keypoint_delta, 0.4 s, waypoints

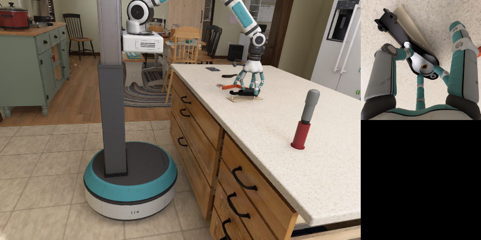R 401 359 1269, 1 100 -1, 91 -1 41, 64, tips 0 -38 146, 89 -29 145, 25 32 146, -25 32 146, -89 -29 145. Base. Camera 1184, 3 41 91, 100 -6 0

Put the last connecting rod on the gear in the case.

R501501500513500505486501493t500509496i500500500m494493497r507493497l499500500 B500500500
